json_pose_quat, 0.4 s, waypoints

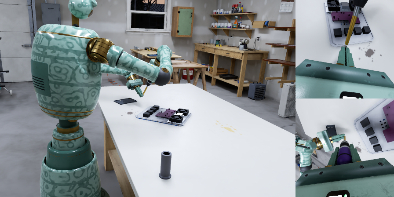R 506 -187 218, 4 50 -86, -7 -86 -51, 32. L 513 -98 88, -5 -74 -67, -100 7 0, 2. Base. Camera -716 -1223 557, 72 63 -28, 66 -75 4
{"right": {"position": [0.506, -0.187, 0.218], "rotation": [0.262, -0.964, 0.039, -0.009], "gripper": 0.032}, "left": {"position": [0.513, -0.098, 0.088], "rotation": [0.296, 0.624, -0.669, 0.274], "gripper": 0.002}, "base": [0.000, 0.000, 0.000]}

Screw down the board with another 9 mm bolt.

{"right": {"position": [0.506, -0.182, 0.211], "gripper": 0.000}, "left": {"gripper": 0.000}}
